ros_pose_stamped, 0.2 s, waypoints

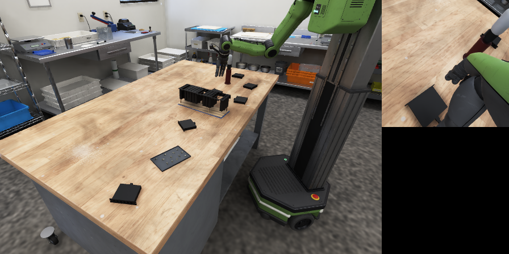R 467 -375 140, 24 19 -95, -37 -89 -26, 96, tips 15 -10 123, 21 102 125, 4 105 125, -12 105 122. Base. Camera 843 958 606, -12 -83 -54, -99 15 0
pose: {position: {x: 0.4667, y: -0.3753, z: 0.1405}, orientation: {x: -0.967, y: 0.203, z: -0.097, w: 0.116}}
gripper: {position: 0.0960}
thumb: {thumb_x: 0.0150, thumb_y: -0.0103, thumb_z: 0.1234}
index: {index_x: 0.0210, index_y: 0.1023, index_z: 0.1254}
middle: {middle_x: 0.0040, middle_y: 0.1046, middle_z: 0.1255}
ring: {ring_x: -0.0125, ring_y: 0.1047, ring_z: 0.1216}
base: {forward: 0.0000, left: 0.0000, turn_left: 0.000}

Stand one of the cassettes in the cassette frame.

pose: {position: {x: 0.4218, y: -0.3881, z: 0.1160}, orientation: {x: -0.960, y: 0.250, z: -0.091, w: 0.091}}
thumb: {thumb_x: 0.0151, thumb_y: -0.0101, thumb_z: 0.1234}
index: {index_x: 0.0211, index_y: 0.1041, index_z: 0.1244}
middle: {middle_x: 0.0040, middle_y: 0.1047, middle_z: 0.1255}
